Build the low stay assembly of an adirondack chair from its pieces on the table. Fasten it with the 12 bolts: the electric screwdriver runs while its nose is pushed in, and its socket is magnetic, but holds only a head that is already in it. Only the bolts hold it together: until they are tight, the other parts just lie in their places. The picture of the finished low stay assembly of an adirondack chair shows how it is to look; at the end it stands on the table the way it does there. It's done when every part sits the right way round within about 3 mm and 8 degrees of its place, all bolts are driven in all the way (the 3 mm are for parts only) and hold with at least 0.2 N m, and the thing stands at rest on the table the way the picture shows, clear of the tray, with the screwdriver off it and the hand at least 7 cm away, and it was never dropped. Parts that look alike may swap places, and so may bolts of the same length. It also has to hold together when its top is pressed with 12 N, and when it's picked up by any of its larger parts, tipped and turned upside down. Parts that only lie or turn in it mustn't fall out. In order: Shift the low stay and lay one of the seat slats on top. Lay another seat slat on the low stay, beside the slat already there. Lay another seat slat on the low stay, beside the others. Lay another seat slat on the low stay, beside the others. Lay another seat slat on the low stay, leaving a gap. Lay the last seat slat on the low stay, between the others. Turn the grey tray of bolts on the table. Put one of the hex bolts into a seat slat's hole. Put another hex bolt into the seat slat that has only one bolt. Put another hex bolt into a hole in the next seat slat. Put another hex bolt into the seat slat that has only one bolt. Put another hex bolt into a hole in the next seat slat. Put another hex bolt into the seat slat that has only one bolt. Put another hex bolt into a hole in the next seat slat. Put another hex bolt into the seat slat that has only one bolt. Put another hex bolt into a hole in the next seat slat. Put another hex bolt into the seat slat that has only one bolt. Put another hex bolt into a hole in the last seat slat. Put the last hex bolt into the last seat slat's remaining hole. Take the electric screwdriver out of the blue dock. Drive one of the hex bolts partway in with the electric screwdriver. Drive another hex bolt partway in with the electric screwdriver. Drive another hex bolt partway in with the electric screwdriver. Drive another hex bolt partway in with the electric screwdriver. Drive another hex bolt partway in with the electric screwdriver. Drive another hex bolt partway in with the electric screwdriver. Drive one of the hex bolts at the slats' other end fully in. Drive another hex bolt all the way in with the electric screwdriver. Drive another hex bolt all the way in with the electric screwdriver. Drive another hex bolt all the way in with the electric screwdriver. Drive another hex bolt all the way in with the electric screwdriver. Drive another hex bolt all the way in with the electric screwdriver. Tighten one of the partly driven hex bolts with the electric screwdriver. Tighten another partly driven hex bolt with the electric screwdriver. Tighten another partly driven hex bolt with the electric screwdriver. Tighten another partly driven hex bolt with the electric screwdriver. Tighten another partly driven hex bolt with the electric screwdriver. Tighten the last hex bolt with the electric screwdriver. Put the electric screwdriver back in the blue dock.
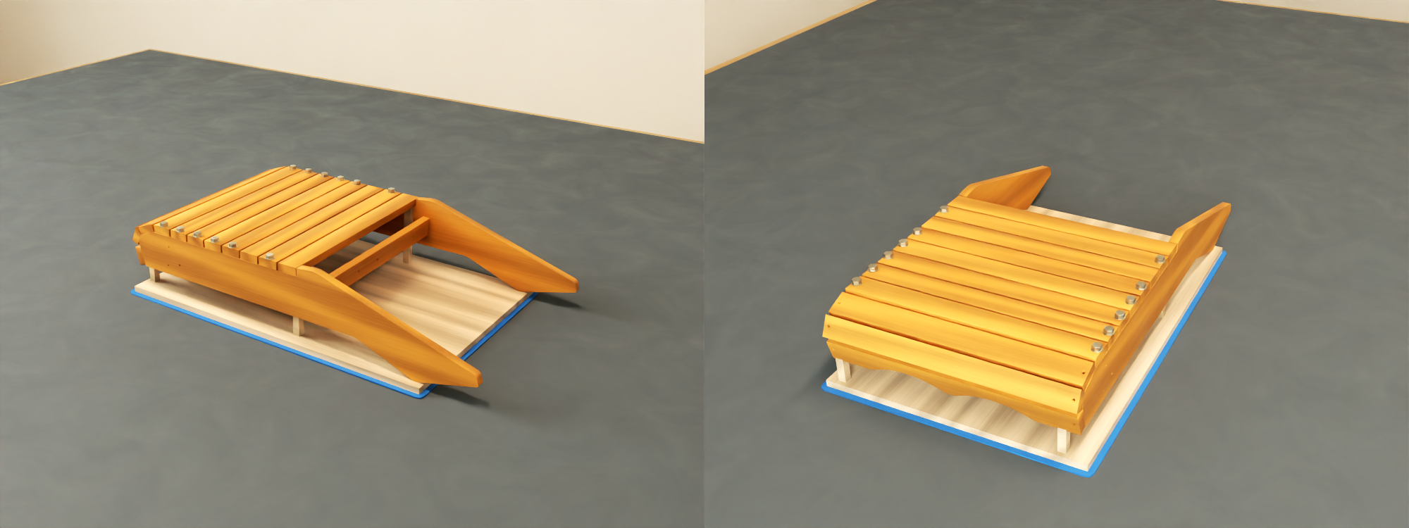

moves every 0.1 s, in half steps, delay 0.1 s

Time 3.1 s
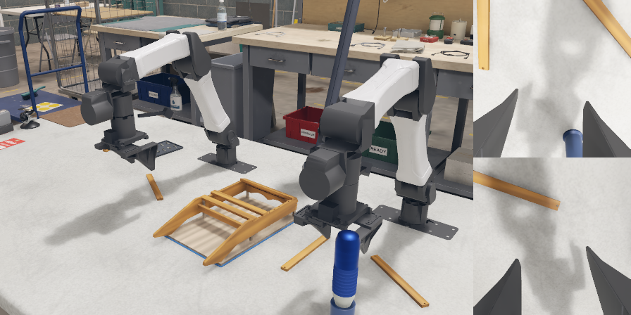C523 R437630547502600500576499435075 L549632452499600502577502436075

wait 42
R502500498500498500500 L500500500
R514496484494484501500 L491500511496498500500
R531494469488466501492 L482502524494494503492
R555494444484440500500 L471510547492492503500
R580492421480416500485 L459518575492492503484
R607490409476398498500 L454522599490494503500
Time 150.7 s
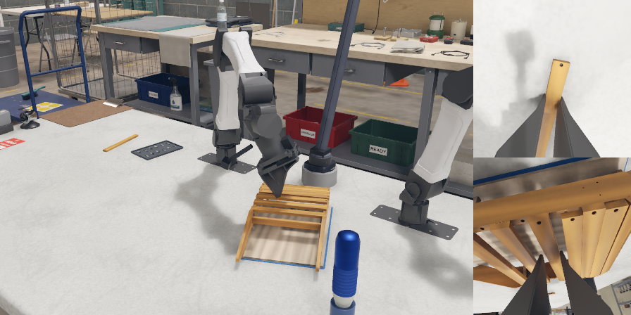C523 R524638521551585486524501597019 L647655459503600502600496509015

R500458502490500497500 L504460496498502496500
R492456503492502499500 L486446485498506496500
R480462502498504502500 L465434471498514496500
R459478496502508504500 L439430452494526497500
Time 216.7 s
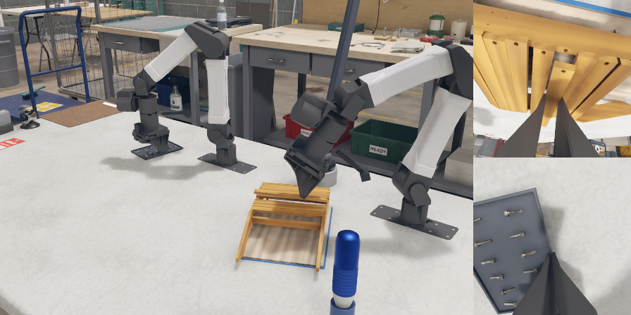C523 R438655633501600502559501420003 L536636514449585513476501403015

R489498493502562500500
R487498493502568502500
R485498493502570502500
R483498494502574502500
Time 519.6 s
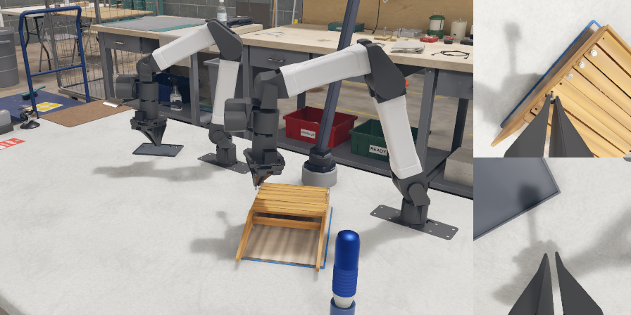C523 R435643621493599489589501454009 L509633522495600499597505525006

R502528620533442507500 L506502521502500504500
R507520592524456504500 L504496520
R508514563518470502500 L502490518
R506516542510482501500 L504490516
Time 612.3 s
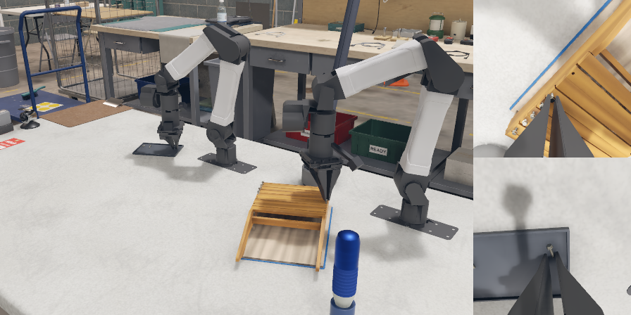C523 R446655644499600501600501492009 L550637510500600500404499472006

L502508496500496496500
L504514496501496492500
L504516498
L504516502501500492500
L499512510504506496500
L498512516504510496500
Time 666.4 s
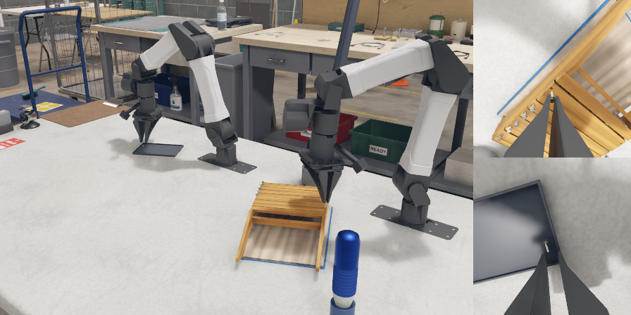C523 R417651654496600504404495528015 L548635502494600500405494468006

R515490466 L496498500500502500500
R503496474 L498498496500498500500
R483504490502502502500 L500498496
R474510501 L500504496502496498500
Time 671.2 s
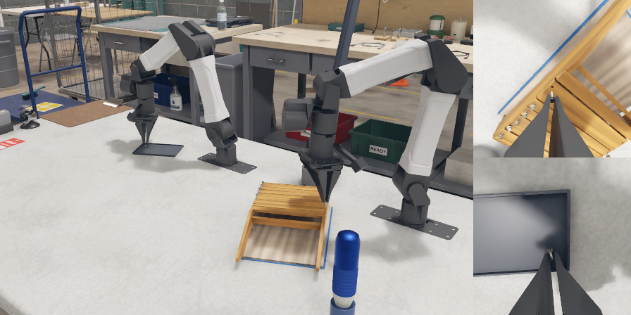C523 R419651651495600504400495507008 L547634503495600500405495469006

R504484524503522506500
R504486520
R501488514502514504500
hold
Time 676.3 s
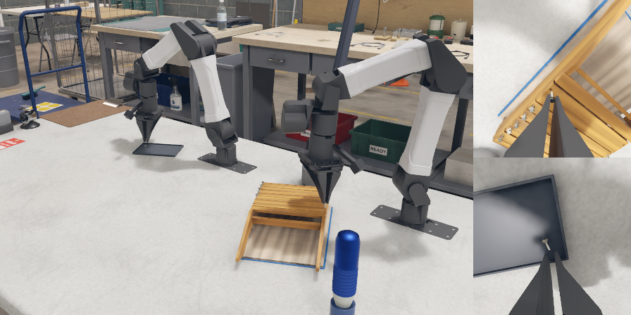C523 R420652653496600504402495521008 L547635502497600500405497470006

R503528492 L500516498
hold
R499516494498500496500 L500508498
hold
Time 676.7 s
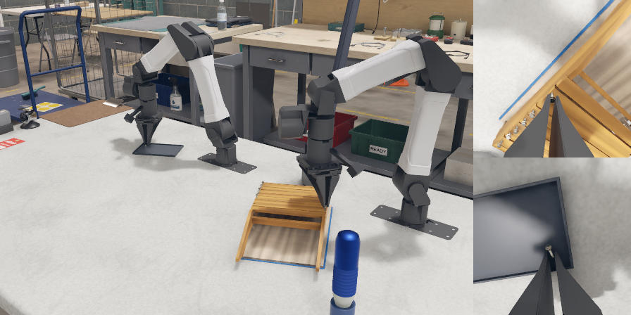C523 R420654653499600502402498521008 L548637502500600500404500470006

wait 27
L498502496500506498500
L495500492500510500500
hold
L497502492
L499510494502504496500
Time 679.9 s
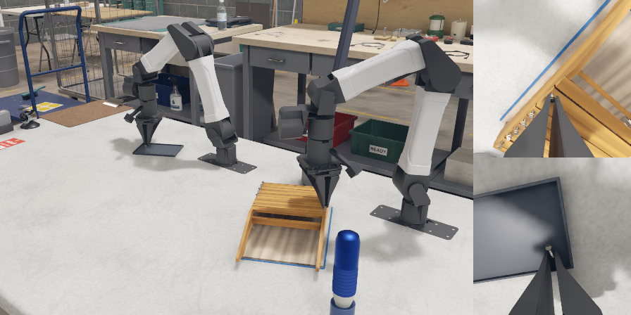C523 R420654653499600502402498521008 L547637501500600500404500473006

L502516496501502492500
L502518498
L502518500503502492500
L499514508503504494500
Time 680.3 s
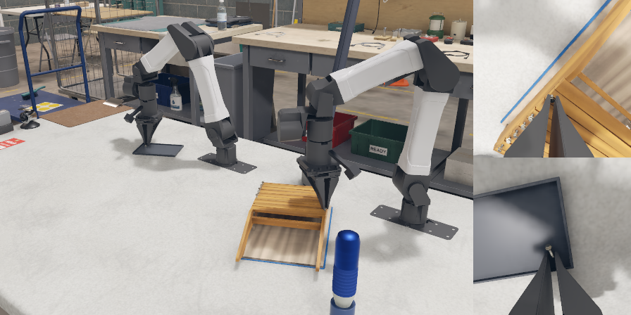C523 R420654653499600502402498521008 L547638501502600500403502474006

L497512514506506495500
L496512517506508495500
L496514519
L494514521508508497500
L492514523
L492512523510506499500
hold
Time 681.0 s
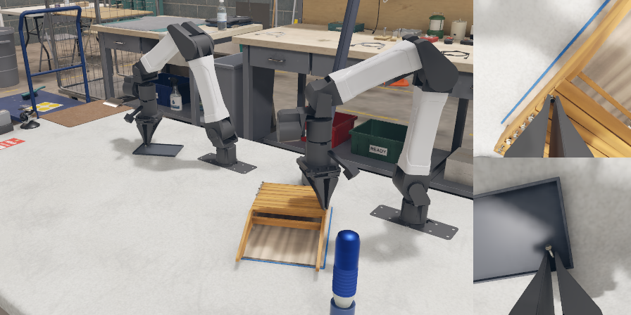C523 R420654653499600502402498521008 L547639501503600500403503475006

L497510510506500497500
L500508500504496496500
L502508498
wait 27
R499516494498500496492 L500506502502498498515
L498502500502500500510
L496498500500500500500
hold
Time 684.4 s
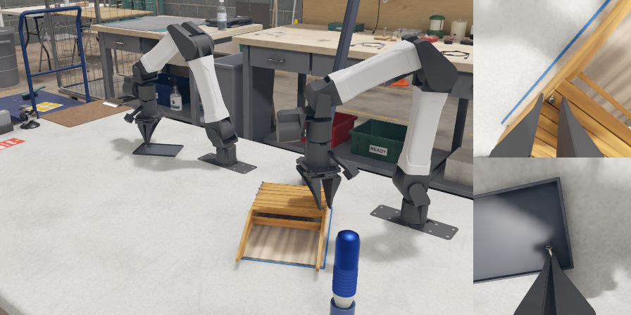C523 R420654653499600502402499521001 L547639501503600500403503475016

hold
hold
R500504496
R498478496502496500500
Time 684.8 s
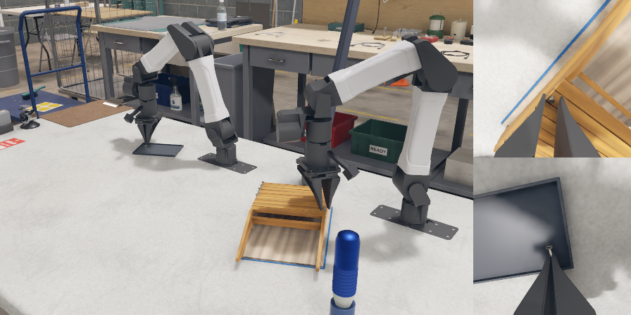C523 R420654653499600502402499521001 L547639501503600499403503475016

R493458489502494504500 L496494500500500504500
R483442470499488506500 L496486500501500508500
R468430447495482511500 L494478501499500512500
R455424418491472515500 L494474501499500514500
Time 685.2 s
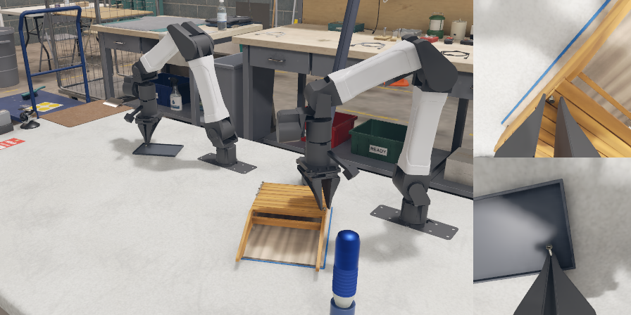C523 R420652651500600501402500519001 L547639501503600499403503475016

R452432386487466515500 L492470501499496514500
R465452355481458512500 L492466501501490512500
R479464337479454508500 L486464503499478514500
R491468330477454506500 L479458506498460518500
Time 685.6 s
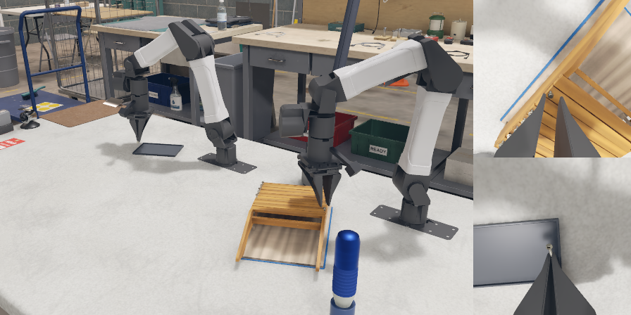C523 R414646637495600496400495503001 L547636501499600499403499474016

R505468331477454506500 L465456510497442526500
R517466331476454504500 L449462517499420534500
R525464335476454504500 L436468525502406540500
R534464338476454502500 L425474532507396546500
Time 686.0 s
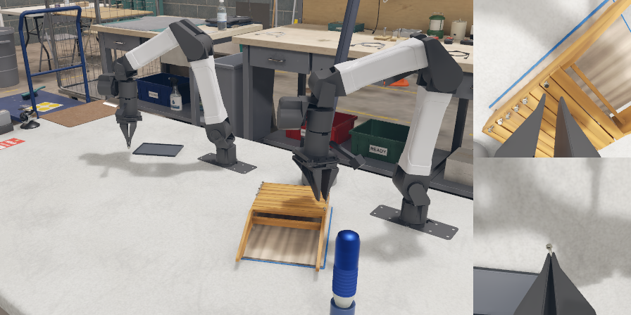C523 R412643617494599488402492483001 L545633503493600498410493458016

R546466341476454502500 L417476537511390549500
R561466345478454500500 L414478543517390549500
R573466352478454498500 L414476547523392550500
R580466357478456496500 L413474553529394551500
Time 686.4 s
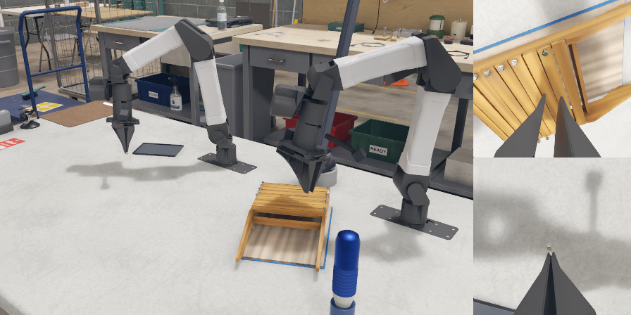C523 R415640595496598478409488461001 L537630507477597495438481424016

R588466362477456494500 L411470557534396553500
R597466367477456492500 L406468560540396554500
R608466372477454490500 L402470562544398554500
R617466382477454490500 L404480564549400551500
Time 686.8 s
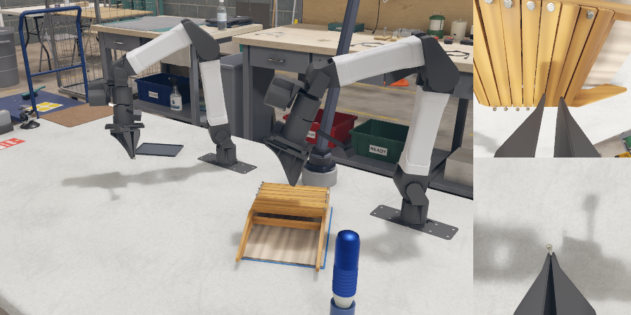C523 R427636573504595470422484439001 L527628515459591493485486402016

R626464391477454488500 L404484564553402549500
R633464400479456488500 L402482564557406548500
R637464408478454486500 L400482564563410548500
R643464419480454484500 L400484564567412547500
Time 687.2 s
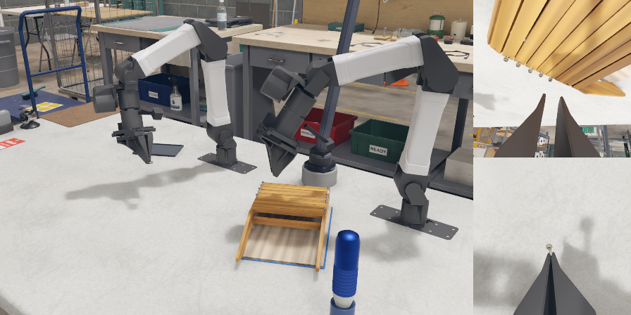C523 R440633558514592464437481425001 L518625522445583493521505402016

R648462431480454484500 L402486562571416547500
R653460444482454482500 L402484562577418546500
R658458456484454480500 L406480562579422546500
R659454466484454480500 L412478559581426546500
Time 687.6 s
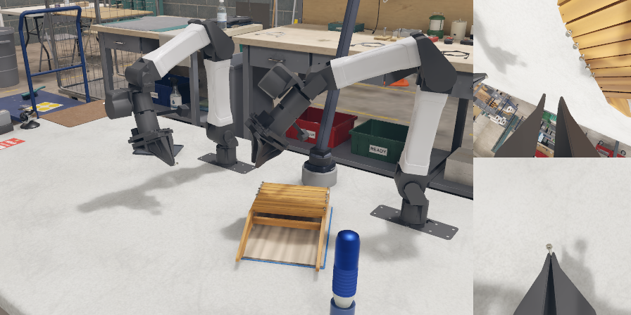C523 R459629547527589462456477413001 L506622531432573494548538421016

R650458477486456479500 L421480554577434542500
R636464488490462481500 L436488545570446535500
R610470497492470485500 L453498533555458525500
R579480502497480488500 L472510521533474513500
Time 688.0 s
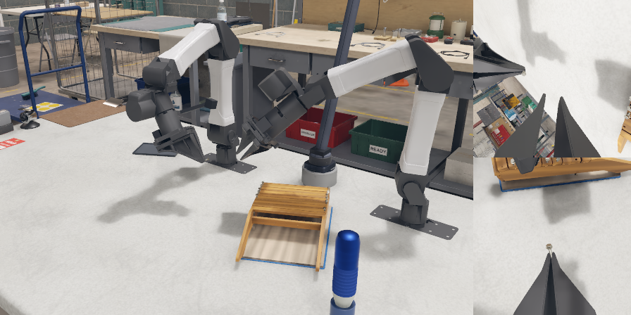C523 R481624541542584465478472407001 L496620539421561496557571458016

R551486505 L487516513
L497518508506492501500
hold
hold
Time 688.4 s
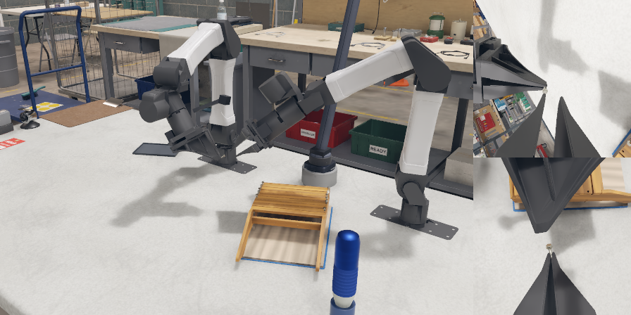C523 R487623541546583467484471406001 L494619541419558496556577470016

hold
hold
L500518502500498498500
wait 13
L498516502
L486506499500500502500
L468492499501502506500
L458488498501502508500
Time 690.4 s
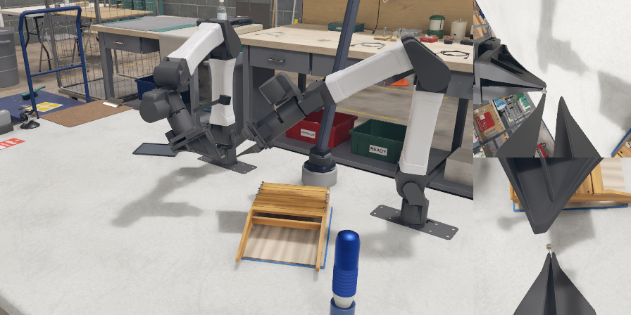C523 R487623541546582467484471406001 L494620541419558495556577470016

L454486499
L456478498
L459476496
L466480497
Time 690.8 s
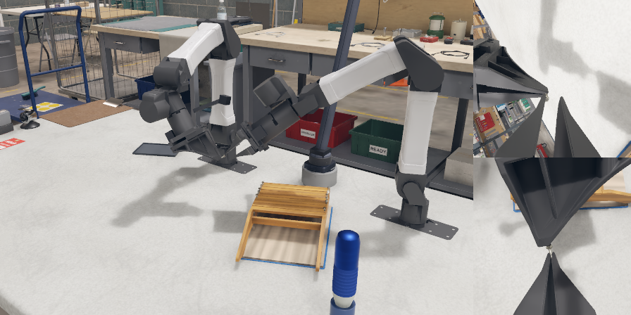C523 R487623541546582467484471406001 L490621541418558495556577470016

L472486499
L476490500
L480490500
hold
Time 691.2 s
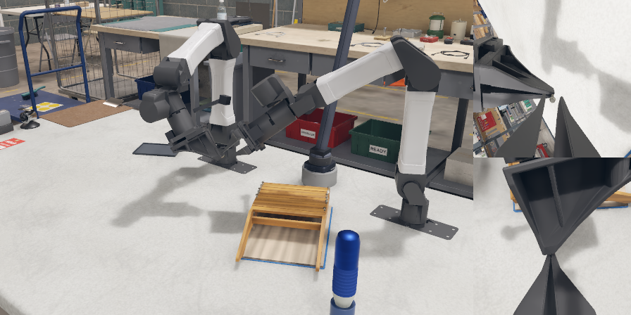C523 R487623541546582467484471406001 L489620541418557496556577470016

hold
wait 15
L484486500501502506490
hold
hold
